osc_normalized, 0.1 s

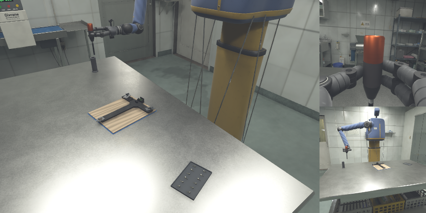R 598 -667 299, 100 -5 0, -5 -100 0, 29, tips 0 -27 176, 15 24 178, -15 25 178. Base. Camera 1068 824 669, -48 -69 -54, -82 57 0

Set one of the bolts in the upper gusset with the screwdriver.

[0.000, 0.000, 0.000, 0.000, 0.000, 0.000, 0.81, 0.000, 0.000, 0.000, 0.000, 0.000, 0.000, 0.000, 0.000, 0.000, 0.000, 0.003, 0.000]
